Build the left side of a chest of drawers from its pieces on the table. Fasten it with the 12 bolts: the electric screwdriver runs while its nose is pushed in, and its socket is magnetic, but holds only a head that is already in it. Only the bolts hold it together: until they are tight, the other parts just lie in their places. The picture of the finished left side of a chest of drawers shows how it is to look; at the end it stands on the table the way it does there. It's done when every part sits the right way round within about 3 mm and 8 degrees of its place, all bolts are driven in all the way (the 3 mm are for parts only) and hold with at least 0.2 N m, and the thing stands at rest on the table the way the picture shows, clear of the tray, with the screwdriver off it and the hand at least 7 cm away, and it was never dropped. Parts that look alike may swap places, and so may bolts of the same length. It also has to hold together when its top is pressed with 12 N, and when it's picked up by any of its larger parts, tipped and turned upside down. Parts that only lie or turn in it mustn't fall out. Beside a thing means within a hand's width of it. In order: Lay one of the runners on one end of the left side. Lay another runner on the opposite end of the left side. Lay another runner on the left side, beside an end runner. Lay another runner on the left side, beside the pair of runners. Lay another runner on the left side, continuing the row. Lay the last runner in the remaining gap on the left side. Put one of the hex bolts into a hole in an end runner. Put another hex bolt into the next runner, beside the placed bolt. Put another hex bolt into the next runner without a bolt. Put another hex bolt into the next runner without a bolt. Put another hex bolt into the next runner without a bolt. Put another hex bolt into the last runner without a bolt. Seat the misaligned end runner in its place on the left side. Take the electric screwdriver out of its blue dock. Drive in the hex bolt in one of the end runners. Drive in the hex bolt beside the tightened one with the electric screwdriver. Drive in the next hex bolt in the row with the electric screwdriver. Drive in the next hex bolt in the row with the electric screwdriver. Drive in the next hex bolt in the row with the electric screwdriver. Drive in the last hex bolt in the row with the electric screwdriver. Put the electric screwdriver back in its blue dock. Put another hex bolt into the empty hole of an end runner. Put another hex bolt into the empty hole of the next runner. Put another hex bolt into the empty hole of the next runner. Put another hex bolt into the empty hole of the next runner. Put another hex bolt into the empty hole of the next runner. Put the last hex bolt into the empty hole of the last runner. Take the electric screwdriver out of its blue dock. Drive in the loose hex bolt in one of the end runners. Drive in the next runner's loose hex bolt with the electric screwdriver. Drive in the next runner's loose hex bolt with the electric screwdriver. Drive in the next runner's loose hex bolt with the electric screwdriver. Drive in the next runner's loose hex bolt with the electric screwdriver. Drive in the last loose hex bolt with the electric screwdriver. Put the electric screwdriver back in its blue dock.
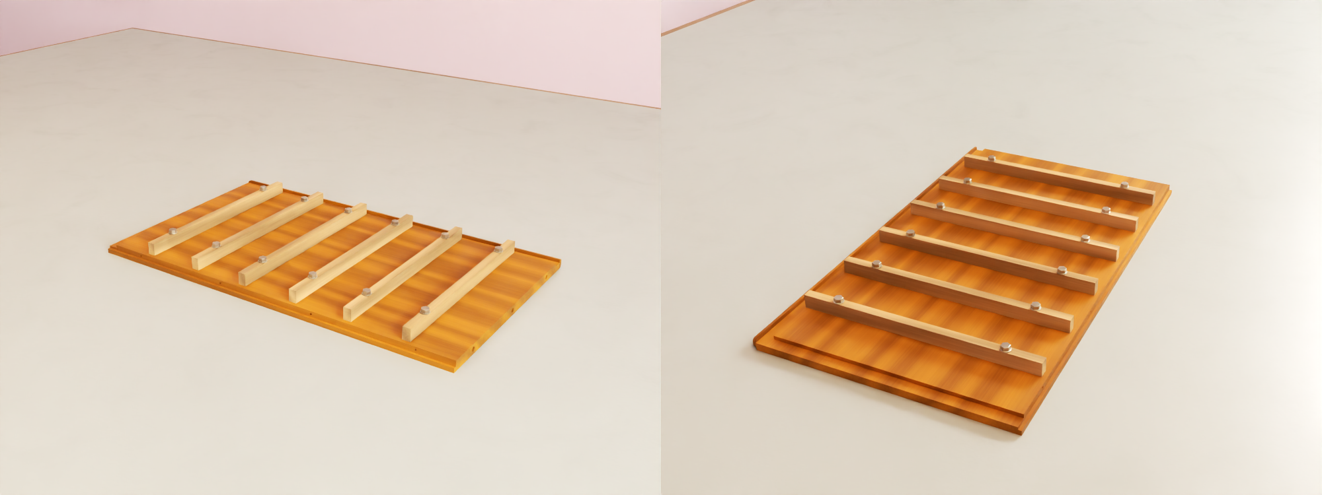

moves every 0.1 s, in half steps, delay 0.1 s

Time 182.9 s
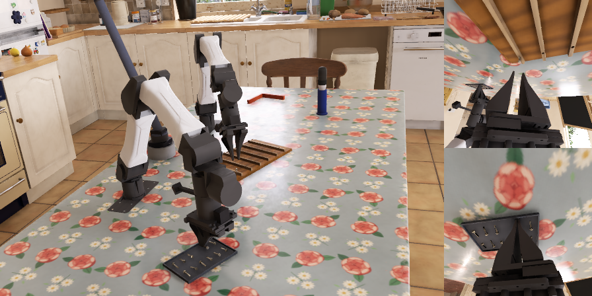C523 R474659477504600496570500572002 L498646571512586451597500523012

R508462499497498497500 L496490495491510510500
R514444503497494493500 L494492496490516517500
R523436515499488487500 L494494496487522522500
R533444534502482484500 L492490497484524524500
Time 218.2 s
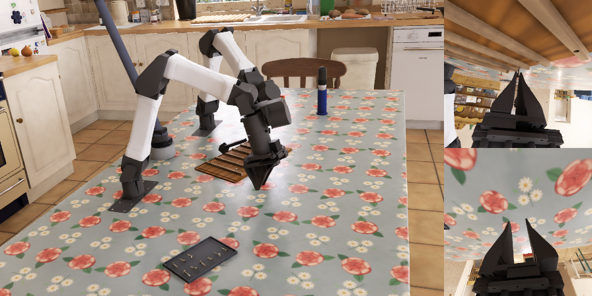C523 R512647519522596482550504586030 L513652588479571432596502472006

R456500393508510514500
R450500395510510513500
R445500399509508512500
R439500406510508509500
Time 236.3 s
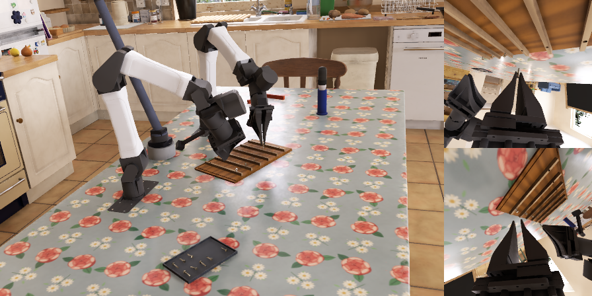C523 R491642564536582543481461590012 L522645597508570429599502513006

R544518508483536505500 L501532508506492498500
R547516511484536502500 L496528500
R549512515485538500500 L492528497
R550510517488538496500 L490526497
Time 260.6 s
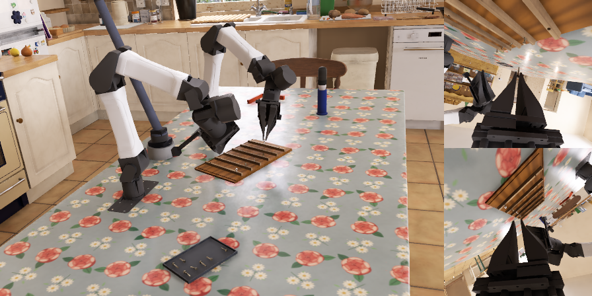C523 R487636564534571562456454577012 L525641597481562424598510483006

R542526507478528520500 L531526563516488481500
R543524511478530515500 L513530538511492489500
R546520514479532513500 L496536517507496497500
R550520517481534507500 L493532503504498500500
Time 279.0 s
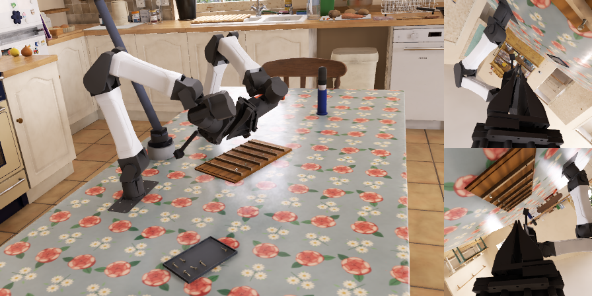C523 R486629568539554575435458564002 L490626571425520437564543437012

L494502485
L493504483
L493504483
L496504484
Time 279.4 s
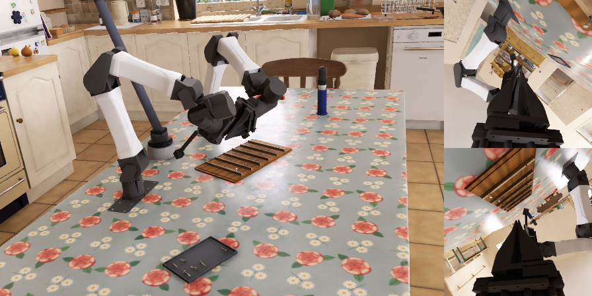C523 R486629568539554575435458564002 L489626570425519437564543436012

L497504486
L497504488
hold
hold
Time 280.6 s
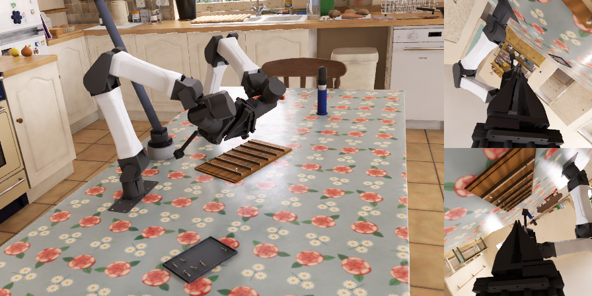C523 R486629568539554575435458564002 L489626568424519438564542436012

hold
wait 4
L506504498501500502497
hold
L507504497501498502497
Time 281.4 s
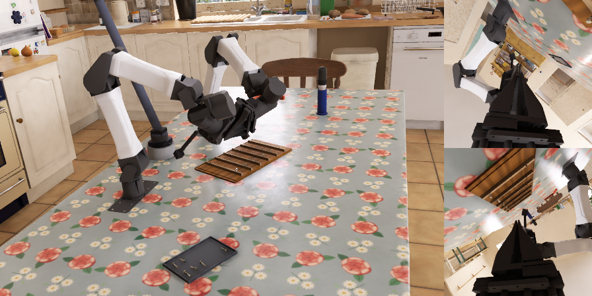C523 R486629568539554575435458564002 L489626568424519438564542436008

hold
hold
hold
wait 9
R498496505503498497514
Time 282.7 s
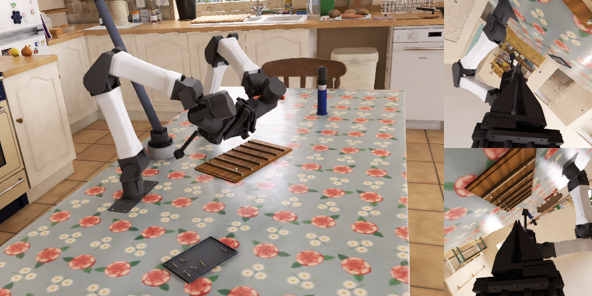C523 R486629568539554575435458564002 L489626568424519438564543436006

R498496505503498497510
hold
R498498505
R498498505501498497500 L509504501499498498500
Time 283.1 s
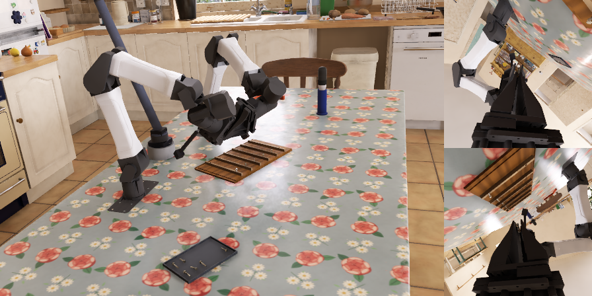C523 R486629568539553575435458563012 L489626568424519438564543436006

L518500508500494494500
L533502517501488491500
L552508529505480485500
R496498501 L569512537506472478500
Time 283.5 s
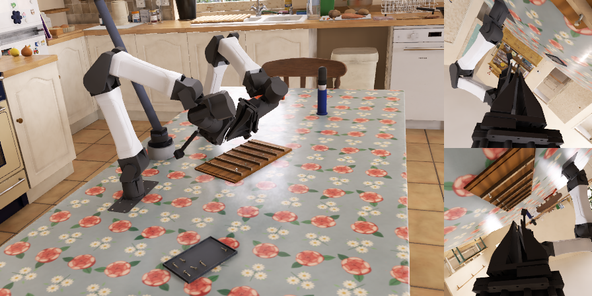C523 R486629568539553575435458563012 L494628570429523434569542441006

R490496491501500497500 L580514544507470474500
R484498482500502500500 L583518551509470473500
R485502474498504505500 L584522559511470472500
R492506475496506512500 L581526569513468473500
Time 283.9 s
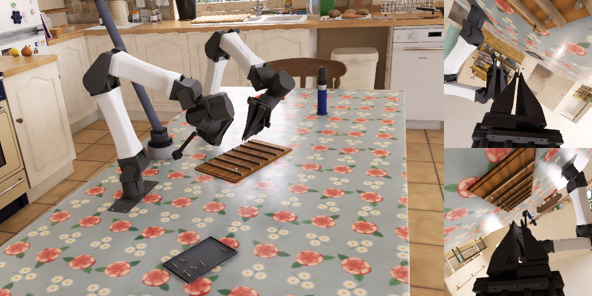C523 R484629566539554575436458564012 L509632578448537423585531458006

R507508484495508519500 L579526576516470474500
R526510494491510525500 L575526580518472474500
R537514502488516530500 L572524584519474473500
R547516510487520533500 L566524592520474475500
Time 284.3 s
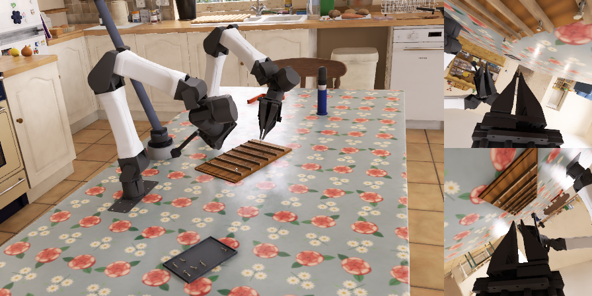C523 R487631564535563569448451570012 L523637591470551420595520477006

R553518514486524531500 L562522598523474476500
R559518518486526529500 L556522605523476476500
R563518523484526526500 L549524603524478478500
R566518526484528524500 L540524590521480481500
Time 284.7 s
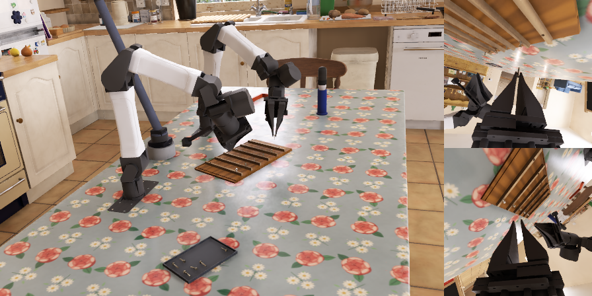C523 R496635567532574559471448581012 L534642608492564424600507495006

R567518529484532519500 L528524564516486485500
R569520533485534517500 L515524539512490491500
R569520539488534513500 L501528514507496497500
R571522545490536513500 L493528498504498500500
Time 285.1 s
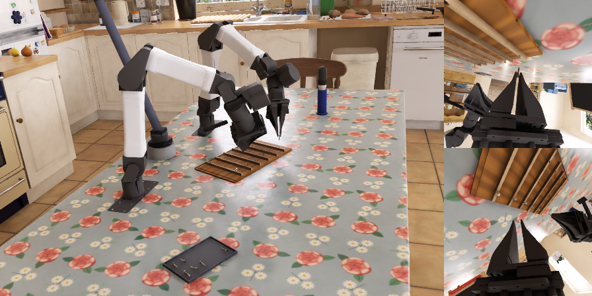C523 R508638573533582546495453588012 L537647616500571429600502502006

R571524549491536510500 L496526495
R573526555490538508500 L495526493
R573526559491540504500 L493526494
R571524565494540500500 L492524497
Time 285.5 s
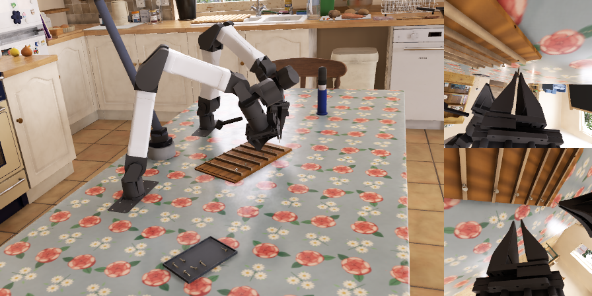C523 R520642583538586534520457588012 L537649615501570429600501503006

R565522562497538499500 L495520498
R559520556499532498500
R547516544499526498500 L497514497
R535510534499518498500
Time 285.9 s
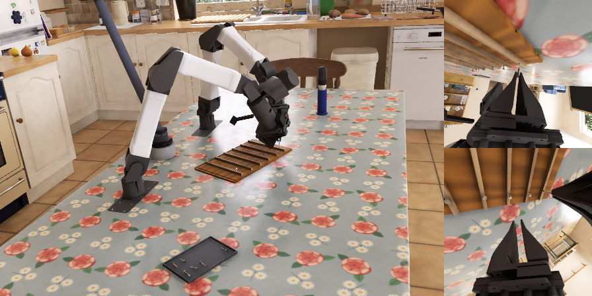C523 R530646593544586525538457582012 L537650614501571429600501503006

R521504522499510498500 L496512500
R516502513499506498500
hold
R509502507
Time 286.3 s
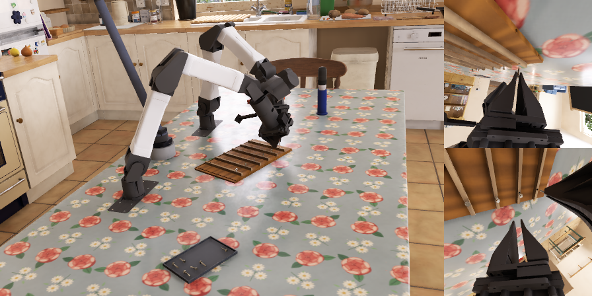C523 R532646595546586522542457580012 L537650614501570429600501502006

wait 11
L496514500
L496516500
L496516500
L497516499
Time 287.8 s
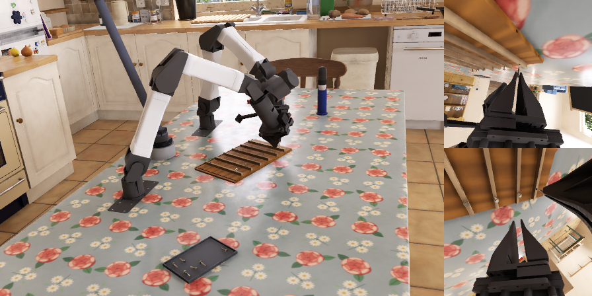C523 R532646595546586522542457580012 L537651614501571429600501502006

L497516497
L497518497
hold
hold
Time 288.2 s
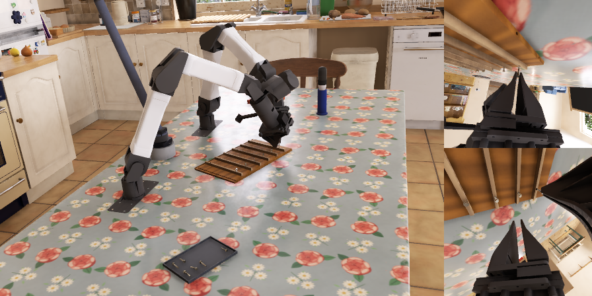C523 R532646595546586522542457580012 L537652613501571429600502502006

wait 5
L496514501
L496516501
L498516501
L498514501
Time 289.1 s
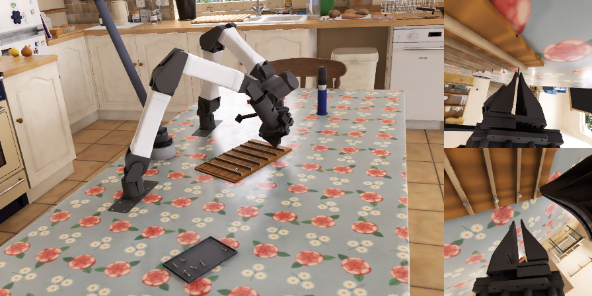C523 R532646595546586522542457580012 L536653614501571429600502502006

L498514501
hold
hold
hold
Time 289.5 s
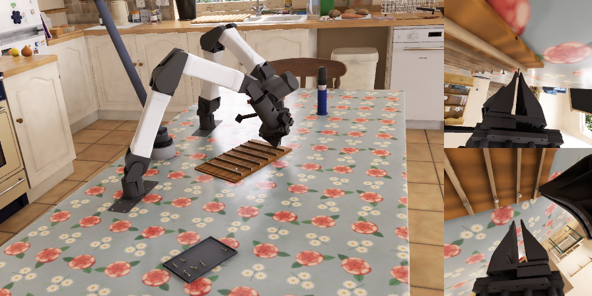C523 R532646595546586522542457580012 L537653613501571429600502502006

hold
hold
hold
hold
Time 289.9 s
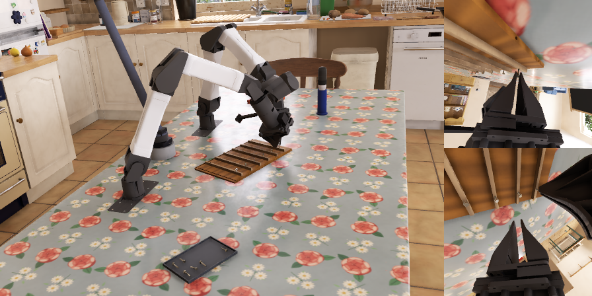C523 R532646595546586522542457580012 L537653613501571429600502502006

L498512501503500501504
hold
hold
hold
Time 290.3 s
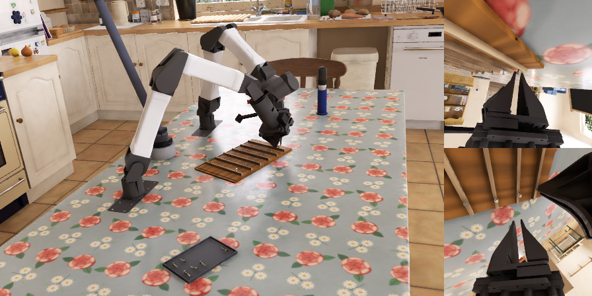C523 R532646595546586522542457580012 L536653613500571429600502502010

hold
L498508501
L500504500500500500505
L503492497499500498500
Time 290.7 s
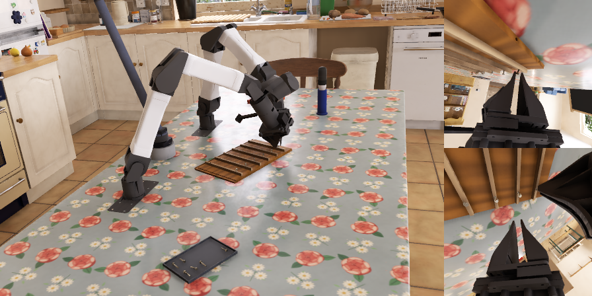C523 R532646595546586522542457580012 L536654613500571429600502502011

L504478494498500494500
L507464495
L507452495
L507446495
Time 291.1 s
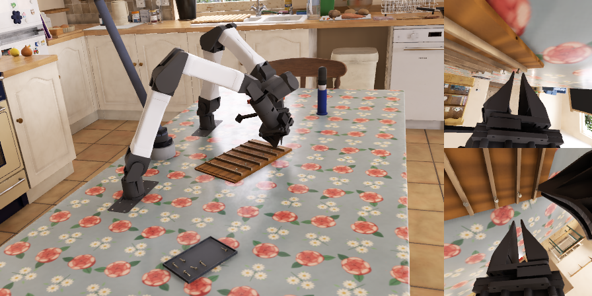C523 R532646595546586522542457580012 L536652614501571430600502503015

L505448496
L503464497
L501478497
hold
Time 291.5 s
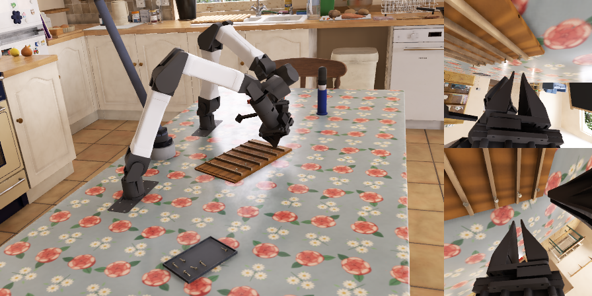C523 R532646595546586522542457580012 L537646613501570429600501503015

hold
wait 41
R496500501498500501510 L509488505497498497540
R477492496498502505500 L519488516493492498540
R450484487496506512500 L535486534487484501540
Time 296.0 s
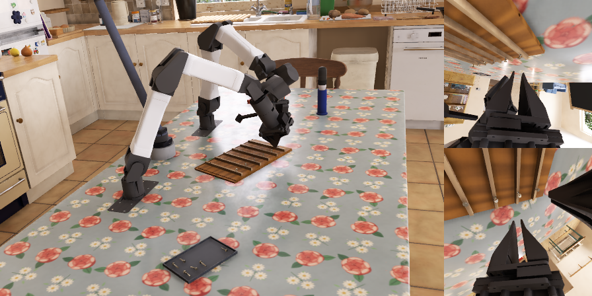C523 R532646595546586522542457580022 L537646613502570429600501503028

R424478481494508522500 L552484557483476500520
R406476475491510527500 L565480578480470499500
R397480472488510530500 L569478589478466498500
R389490469487512533500 L567476598475466497500
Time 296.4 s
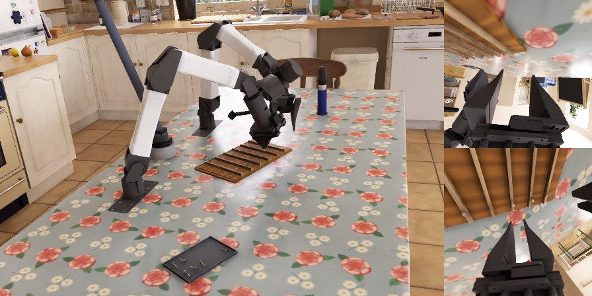C523 R519644591534593516552467579022 L548643624513563424598501518055

R387500469486512536500 L559476601477466496500
R387510469485512534500 L553476608476466494500
R389518469485512532500 L546476611478468494500
R403520472487510527500 L538476614479468491500
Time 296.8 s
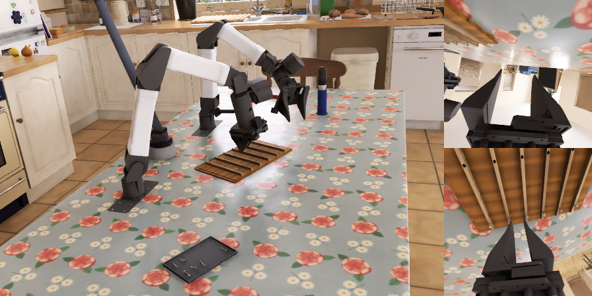C523 R500646585514599506563486576022 L559639644532552421592503539059

R427520477489508521500 L531474612481470490500
R450522487493504516500 L525472613480470488500
R470526495495502510500 L519472613482470488500
R484524498496502506500 L516474612485470489500
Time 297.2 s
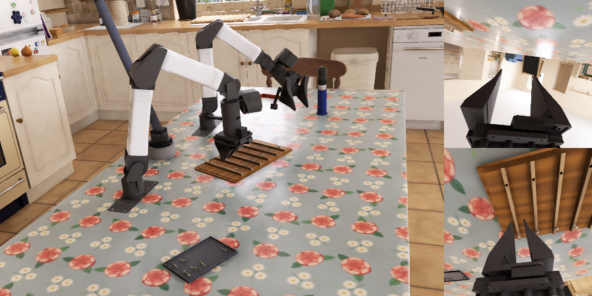C523 R488651581501600501568499574022 L566635666551540424582503557059

R491518499 L523478607485472489500
L533476605487474488500
L542476606489476487500
L548476610490476487500
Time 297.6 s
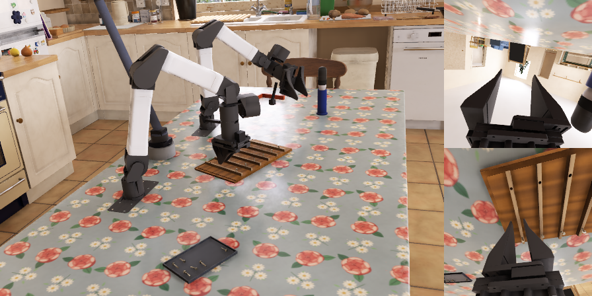C523 R487652581500600500568500573022 L570631686567530432571502571059

L549474614492476486500
L542472612492476486500
L536474613492478486500
L528480599495482487500
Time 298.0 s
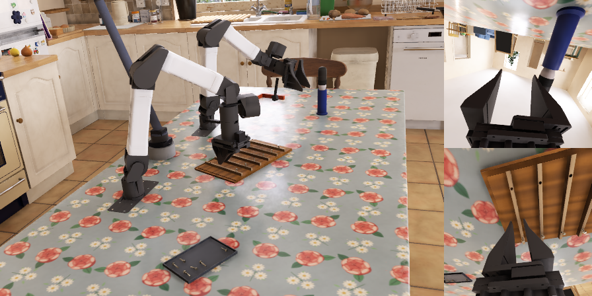C523 R487652581500600500568500573022 L578627706579522442559501581059

L521486580496488491500
L512490553497492493500
L509490533
hold
